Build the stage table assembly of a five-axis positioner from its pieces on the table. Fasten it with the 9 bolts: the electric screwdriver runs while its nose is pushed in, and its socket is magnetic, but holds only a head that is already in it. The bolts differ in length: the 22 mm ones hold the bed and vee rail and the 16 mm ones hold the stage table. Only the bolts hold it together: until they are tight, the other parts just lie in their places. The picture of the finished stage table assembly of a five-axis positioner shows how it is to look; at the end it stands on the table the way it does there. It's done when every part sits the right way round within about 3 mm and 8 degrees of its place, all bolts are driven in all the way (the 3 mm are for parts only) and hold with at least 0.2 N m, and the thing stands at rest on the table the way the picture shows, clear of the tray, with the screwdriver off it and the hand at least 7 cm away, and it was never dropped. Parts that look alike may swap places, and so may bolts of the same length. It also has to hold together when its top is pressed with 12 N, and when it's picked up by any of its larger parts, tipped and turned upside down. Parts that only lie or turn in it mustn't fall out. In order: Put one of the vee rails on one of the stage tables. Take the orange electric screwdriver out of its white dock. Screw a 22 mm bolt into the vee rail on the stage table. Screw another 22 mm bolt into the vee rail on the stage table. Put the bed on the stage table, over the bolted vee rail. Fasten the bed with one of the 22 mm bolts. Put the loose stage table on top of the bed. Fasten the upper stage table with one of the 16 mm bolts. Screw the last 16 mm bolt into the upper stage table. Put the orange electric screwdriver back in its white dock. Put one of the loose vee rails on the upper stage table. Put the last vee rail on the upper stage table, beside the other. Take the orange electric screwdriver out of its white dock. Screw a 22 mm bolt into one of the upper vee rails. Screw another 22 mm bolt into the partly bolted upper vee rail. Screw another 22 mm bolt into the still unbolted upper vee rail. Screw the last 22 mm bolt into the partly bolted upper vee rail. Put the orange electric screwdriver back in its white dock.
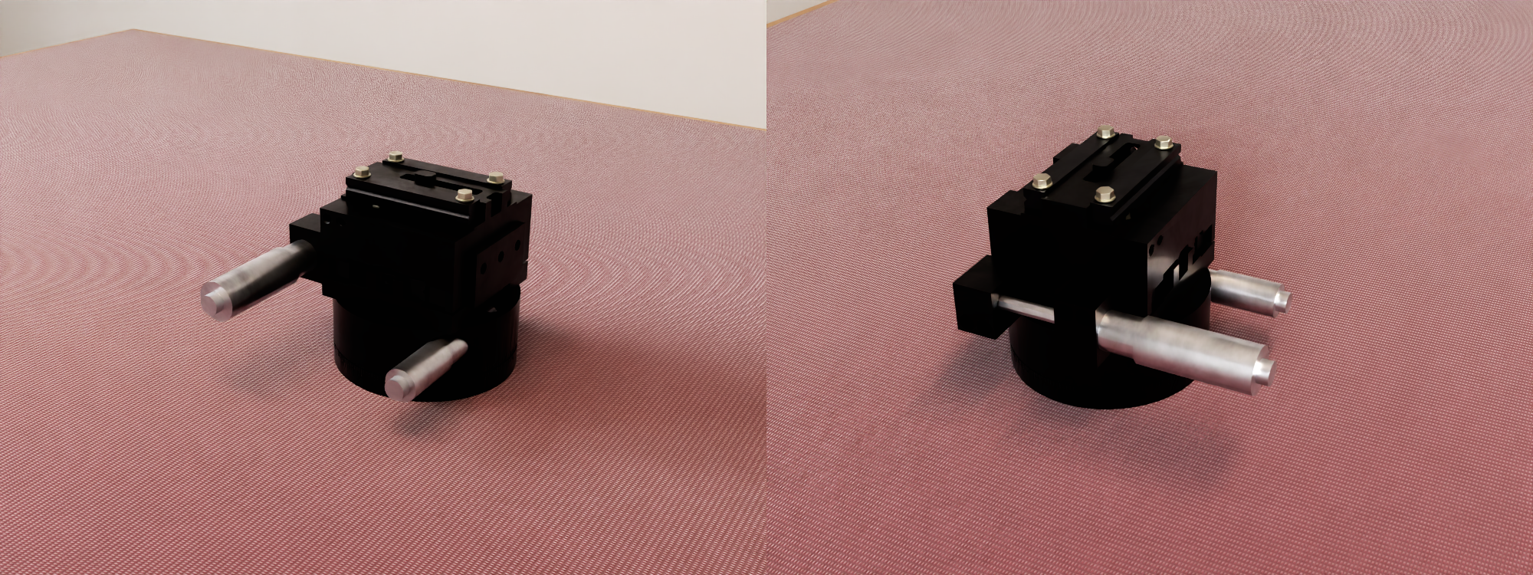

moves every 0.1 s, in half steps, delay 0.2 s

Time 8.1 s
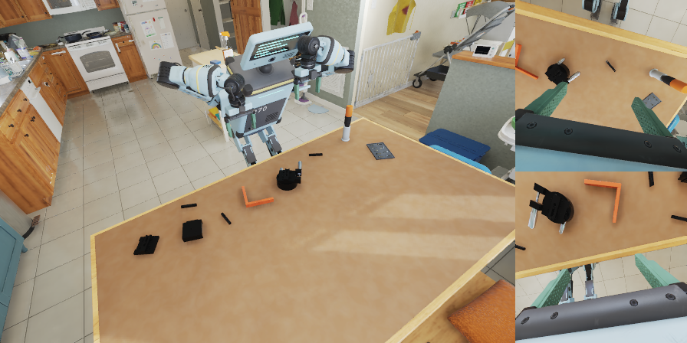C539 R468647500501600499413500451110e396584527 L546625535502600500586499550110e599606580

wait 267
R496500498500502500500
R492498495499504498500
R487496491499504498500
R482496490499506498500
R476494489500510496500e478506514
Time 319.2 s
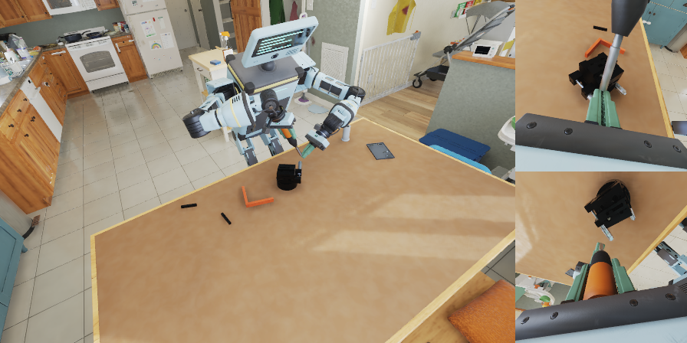C539 R522654490537591520420521556036e426621481 L536686498428557462452498588002e618656583

R500498500510522505500
hold
hold
hold
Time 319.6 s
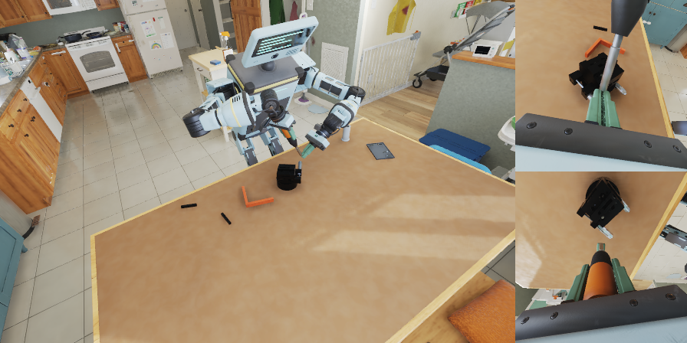C539 R522654490536591520432511573036e426620481 L536686498428557462452498588003e618656583

hold
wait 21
L500502500500500500515
L500502500500500500512
hold
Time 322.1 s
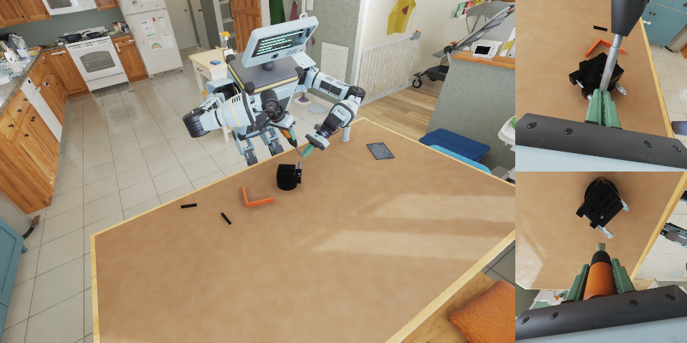C539 R522654490536591520433511573036e426620481 L536687498428557462452498588005e618656583

hold
hold
L510492508
L526480514
R492492495495500508500 L541468523
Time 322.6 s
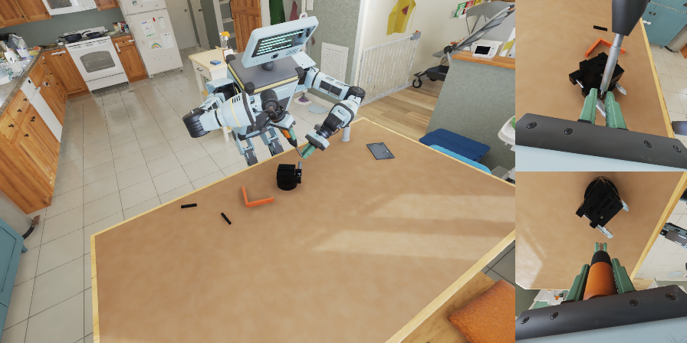C539 R522654490537591520433511573036e426620481 L536687498428557462452498588015e618656583

R480486487489500516500 L550460530500500500540
R467482478482500528500e518458505 L557450533500500500540
R457480470479500537500 L560444530500500500536e531472544
R458490472480500539500 L556444531
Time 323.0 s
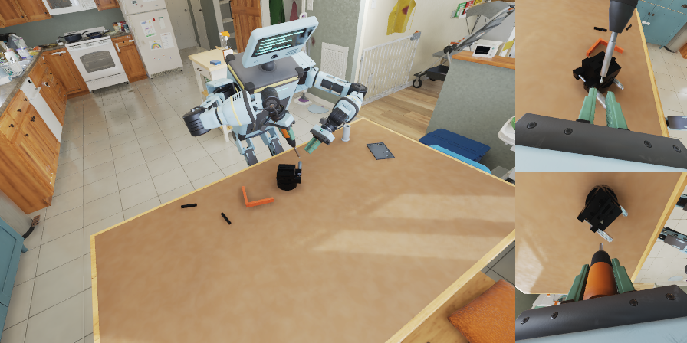C539 R520653489531594517432509573036e427618481 L544680502428557461452498588024e623653590

R466502477481500534500 L552442526
R476526485487500525500 L540462522
R491528494 L529466515
R497522499 L515480509
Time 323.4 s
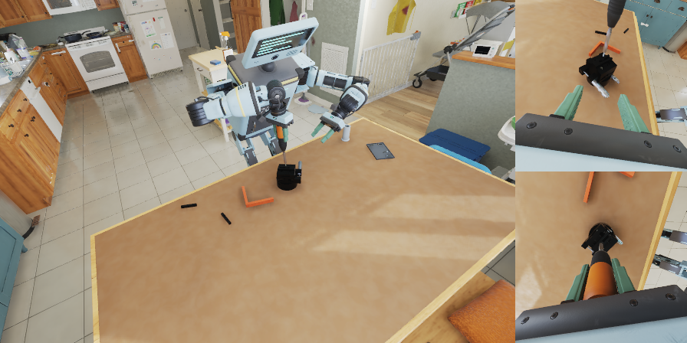C539 R511652483504600502431501572036e432610482 L557668509428557461451498587060e629648600

hold
hold
hold
hold
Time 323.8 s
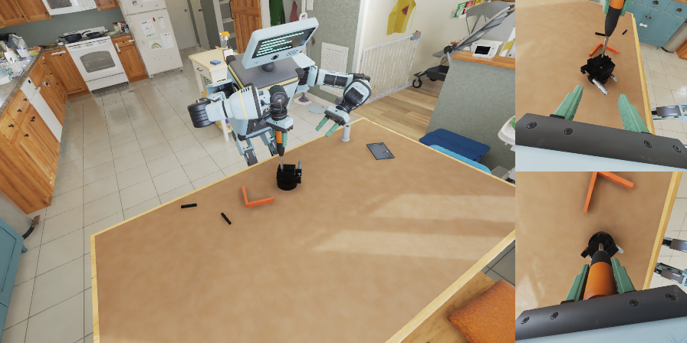C539 R509656482499600500431500572036e433611482 L561663511428557461452498588060e630646603

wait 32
R498500501
R499506503
R499512503
R498508501
R500504500
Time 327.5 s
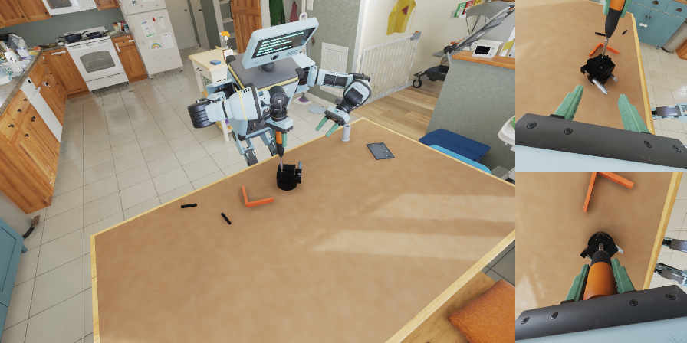C539 R509658482499600500431500572036e433611482 L561663511428557461452498588060e630646603

R500504500
R500506500
R498504501
R499502503
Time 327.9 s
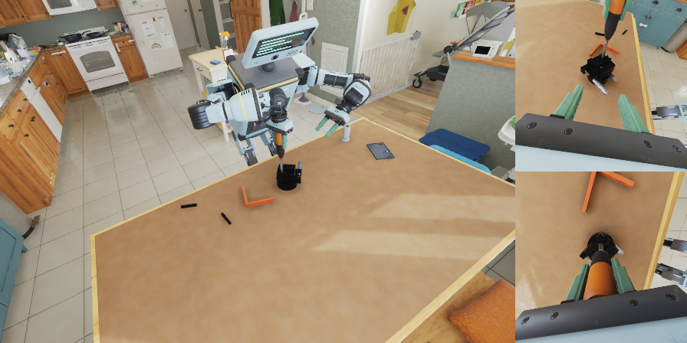C539 R509659482499600500431500572036e433612482 L561664511428557461452498588060e630646603

hold
hold
R500498500
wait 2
R500502500
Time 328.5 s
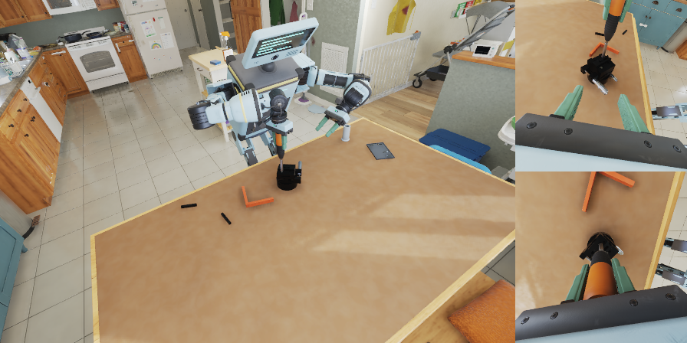C539 R509660482499600500431500572036e432613482 L561664511428557461452498588060e630646603

R500508500
R500512500
R501510502
R500510500
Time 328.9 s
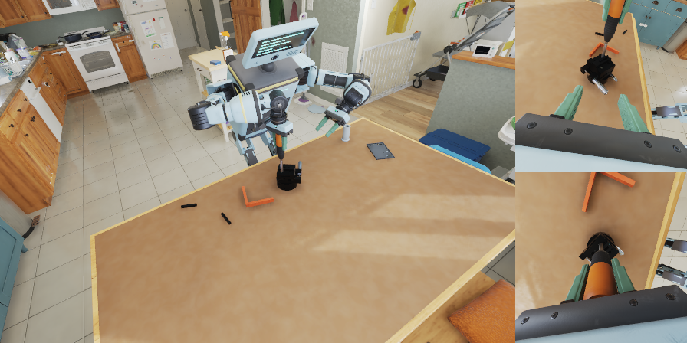C539 R509661482499600500431500572036e433613481 L561663511428557461452498588060e630646603

R500508500 L502500499
R500508500
hold
hold
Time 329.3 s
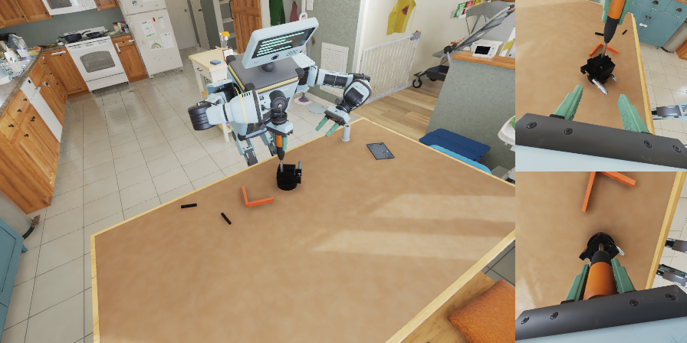C539 R509662482499600499431500572036e433614481 L561663511428557461452498588060e630646603

R500508500
hold
hold
R500508500
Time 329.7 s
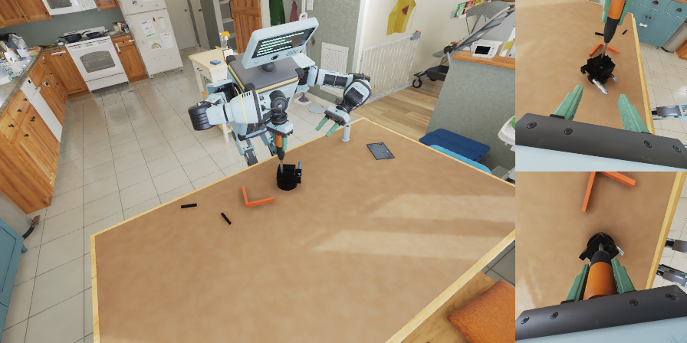C539 R509662482499600499431500572036e433614481 L561663511428557461452498588060e630646603

hold
hold
R498508501
hold
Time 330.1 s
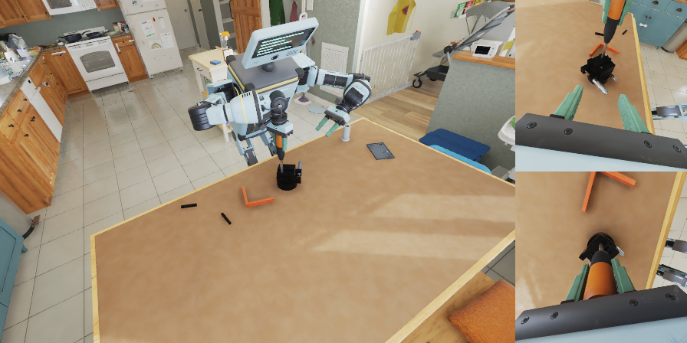C539 R509662482499600499431500572036e433614481 L561663511428557461452498588060e630646603

R500508500
hold
hold
hold
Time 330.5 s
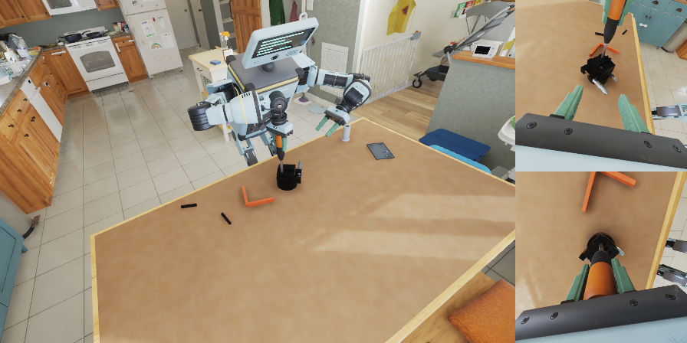C539 R509662482499600499431500572036e432614481 L561663511428557461452498588060e630646603

hold
R501508502
hold
hold
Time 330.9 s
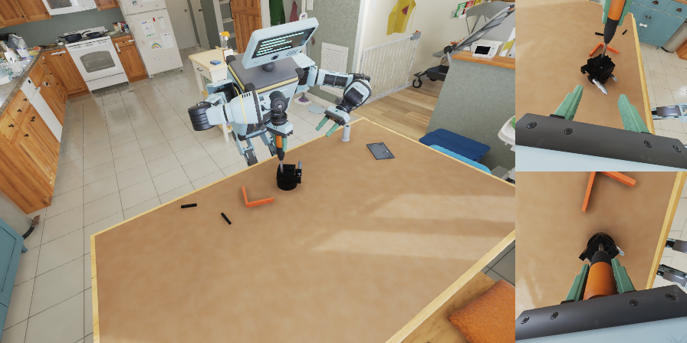C539 R509663482499600499431500572036e433614481 L561663511428557461452498588060e630646603

R500508500
hold
hold
hold
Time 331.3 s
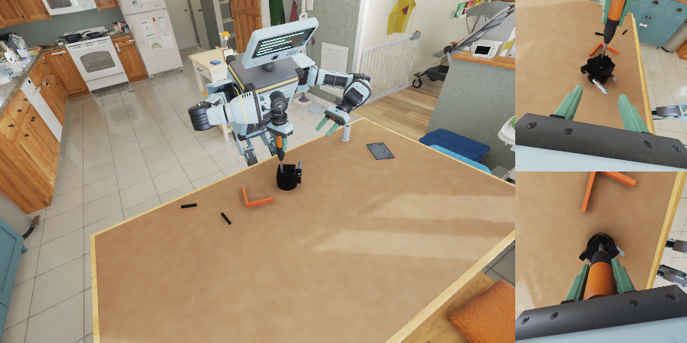C539 R509663482499600499431500572036e433614481 L561663511428557461452498588060e630646603

hold
R500508500
hold
hold
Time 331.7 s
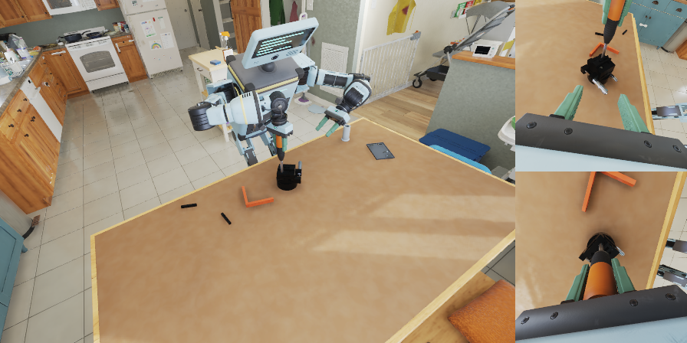C539 R509663482499600499431500572036e433614481 L561663511428557461452498588060e630646603

hold
R500508500
hold
hold
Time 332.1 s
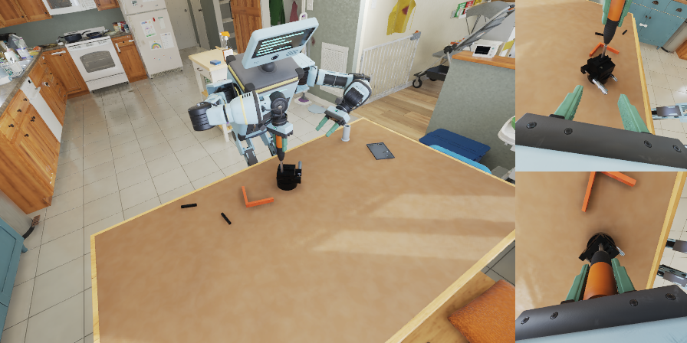C539 R509663482499600499431500572036e433614481 L561663511428557461452498588060e630646603

R498508501
hold
hold
hold
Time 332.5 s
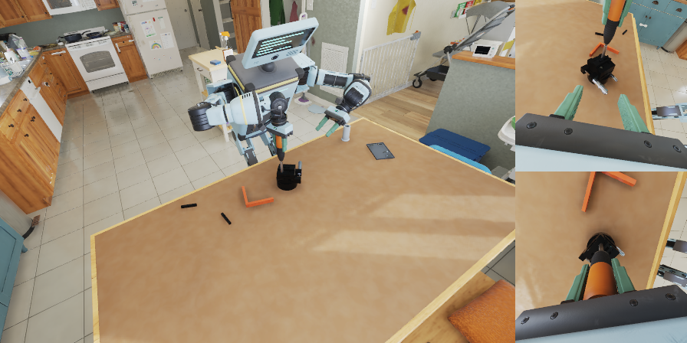C539 R509663482500600499431500572036e432614481 L561663511428557461452498588060e630646603

R501508502
hold
hold
hold
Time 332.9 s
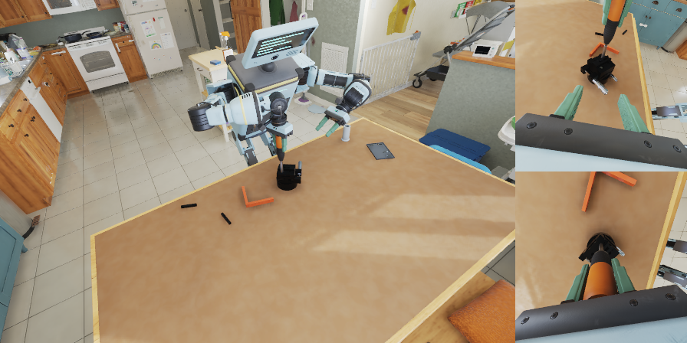C539 R509663482500600499431500572036e432614481 L561663511428557461452498588060e630646603

R500508500
hold
hold
hold
R500510500
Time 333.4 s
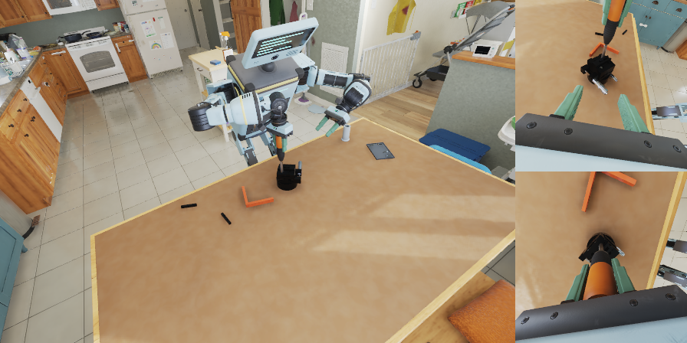C539 R509663482499600499431500572036e432614481 L561663511428557461452498588060e630646603

hold
hold
hold
hold
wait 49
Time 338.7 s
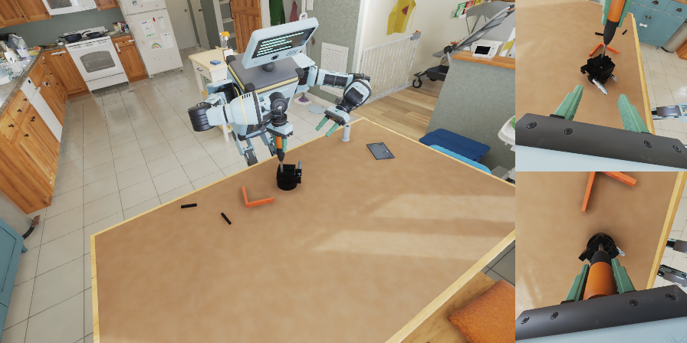C539 R509664482500600499431500572036e432615481 L561663511428557461452498588060e630646603

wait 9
R502508499 L503502501501500497500
R502496499 L518504512505500490500
R500482500 L536506529511500481500
R502466506500496500500 L556514547517500470500
R506446513500488500500 L572522561521500463500e514458536
R519442537500476500500 L582524568523500459500
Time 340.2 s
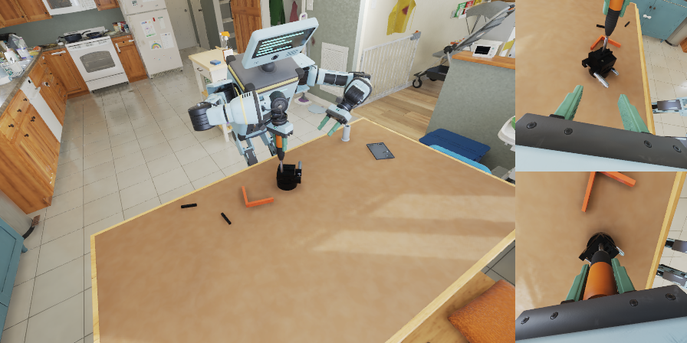C539 R509662482499600500431500572036e433614481 L565664514433564464452498587060e631643605

R536448563500464500500e539466506 L585524569523502459500
R546464580500458500500 L588524570525502458500
R552484588500458500500 L587524572526500455500
R554500591500460500500 L584524572526500455500
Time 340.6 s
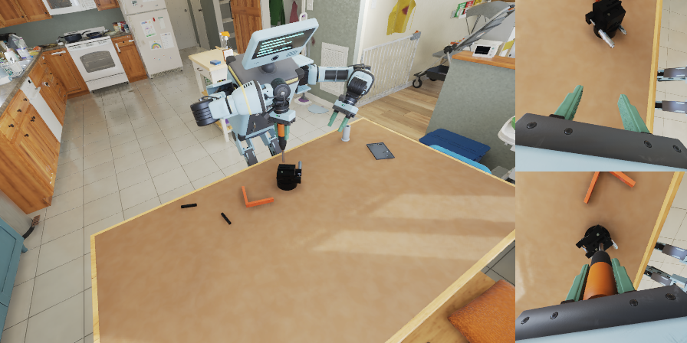C539 R513651490499600499419500559036e438608482 L582669528455586476451499587060e634635613

R554506591502460499500 L580518565524500456500
R556514590502458499500e578494514 L562514548521500463500
R555518589499460498500 L538508530518500472500
R551520586499460498500 L518504512511500484500
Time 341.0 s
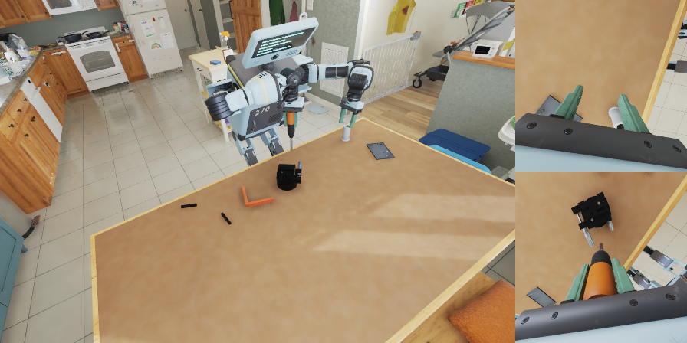C539 R525650510500600499405500530036e454606484 L600674543487599493451499587060e635631619

R548520581500460500500 L505502504
R538516563500464500500
R525512543502470499500
R511506521502482499500
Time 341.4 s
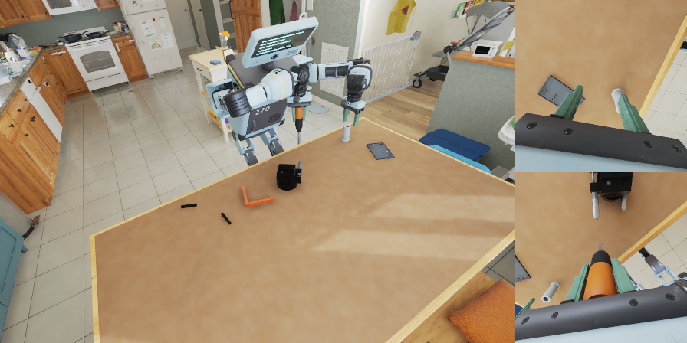C539 R537655529500600498400500499036e472606489 L605675547500600502450499587060e634629618

R502500506
hold
hold
hold
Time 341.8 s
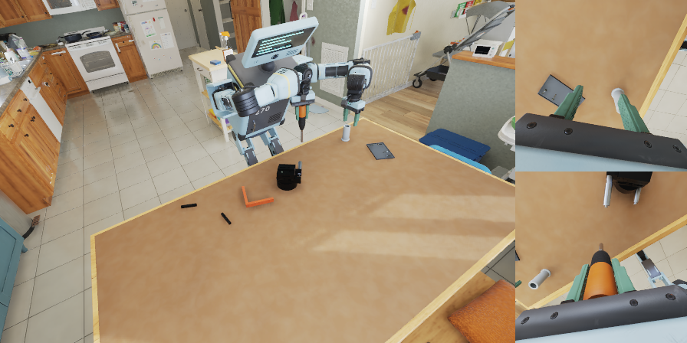C539 R540657535501600499401500484036e478607491 L605675547500600502450499587060e634629618

B500501500
B500504500
B500508500
R503498501 B500512500
B500515500
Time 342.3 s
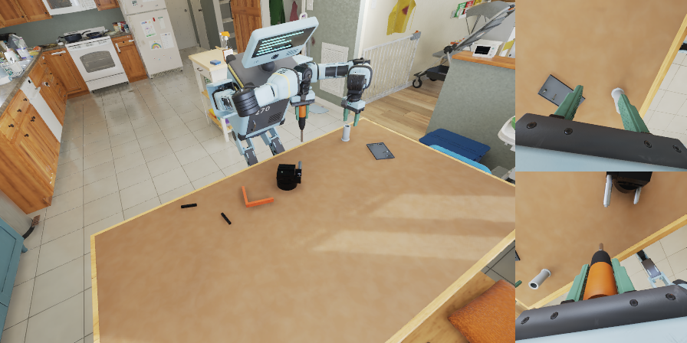C539 R541657536501600499401501485036e478607491 L606675547500600502450499587060e635629619

B500518500
B500522500
B501525500
B501528500
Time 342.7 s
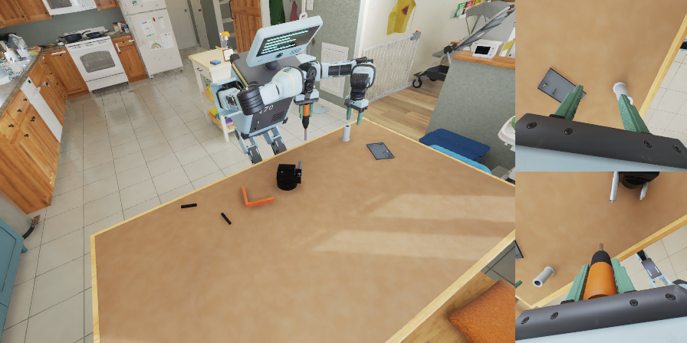C539 R546657539501600499401501485036e484607494 L611675551500600502450499587060e641629622

B500530499
B500533499
B500535500
B500536500
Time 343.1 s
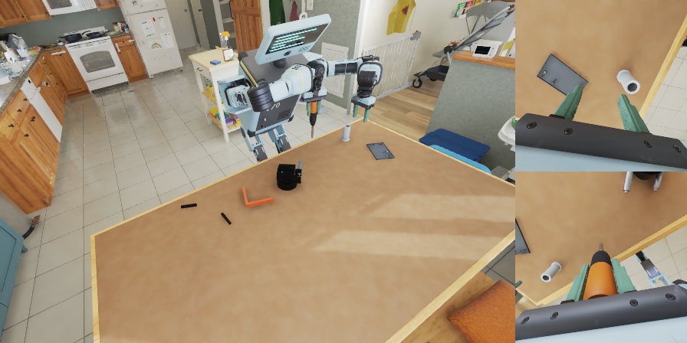C539 R557657544501600499401501485036e494607500 L622675556500600502451499587060e651629628

B501536500
B501537500
B500537500
B500537500
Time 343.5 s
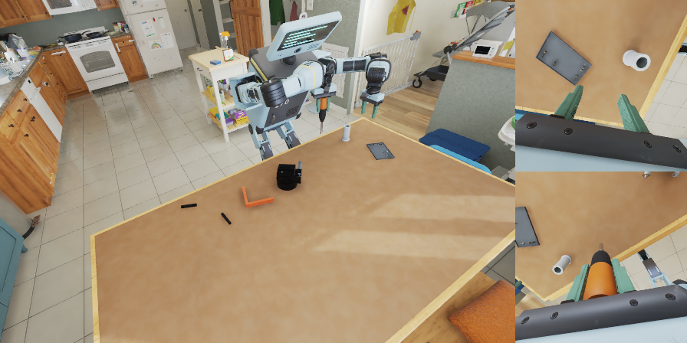C539 R571657552501600499401500485036e508607508 L636675564500600502451499587060e665629635

B500537500
B501537499
B501535499
B500533500
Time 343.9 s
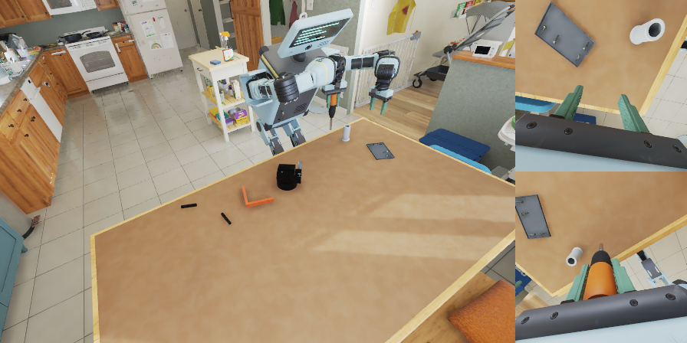C539 R585657561501600499401501485036e523607516 L650675572500600502451499587060e680629644

B500531500
B500529500
B500526500
B501523500
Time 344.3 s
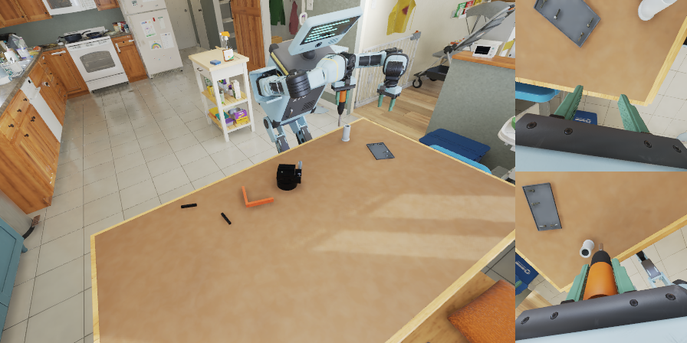C539 R598657568501600499401500485036e535607523 L663675579500600502451499587060e693629651

B501520500
B500517500
B500513500
B500510500
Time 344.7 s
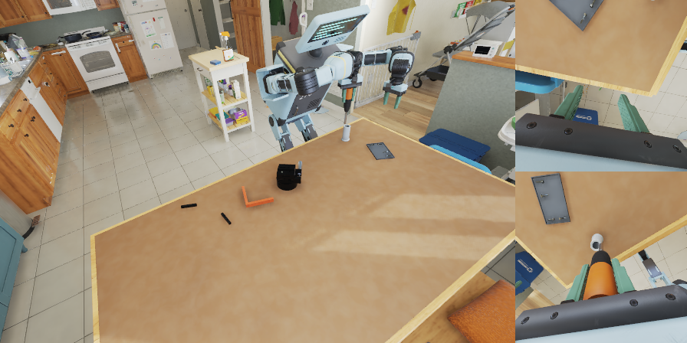C539 R608657573501600499401500485036e545607528 L673675584500600502451499587060e702629656

B500506500
hold
hold
hold
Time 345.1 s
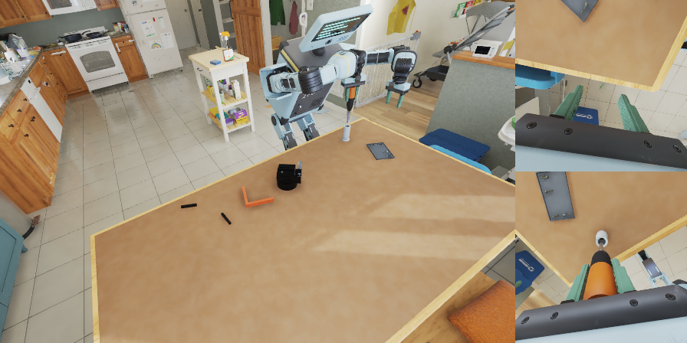C539 R612657575501600499401500485036e549607531 L677675587500600502451499587060e706629658

hold
hold
hold
hold
